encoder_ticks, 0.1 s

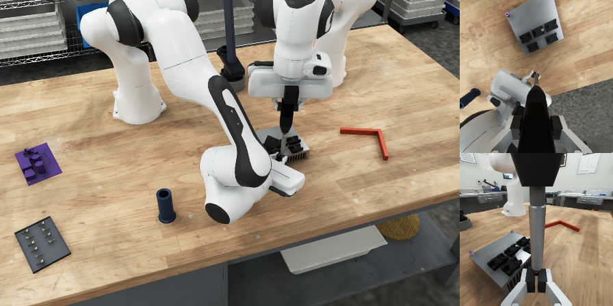R joints 9 48 6 100 66 93 31, 531 -33 107, -57 81 -11, 82 58 0, 3. L joints 18 14 23 110 -6 58 24, 526 -25 279, 0 0 -100, 34 94 0, 33. Camera 1307 -427 917, -70 22 -68, 30 95 0
2152,2597,2117,3182,2798,3103,2405,3,2257,2204,2305,3298,1978,2708,2318,33

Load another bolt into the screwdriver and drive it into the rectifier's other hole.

2152,2595,2118,3183,2799,3105,2406,5,2258,2206,2304,3306,1975,2698,2320,0
